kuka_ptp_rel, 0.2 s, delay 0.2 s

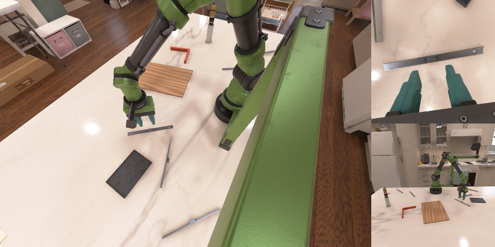R joints -51 26 -9 110 -8 52 76, 285 273 63, 0 0 -100, 77 64 0, 40. Camera 12 442 530, 24 -44 -87, -88 -48 0

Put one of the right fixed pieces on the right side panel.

PTP_REL {A1 -0.51, A2 1.96, A3 0.37, A4 0.18, A5 1.07, A6 -2.53, A7 1.27}
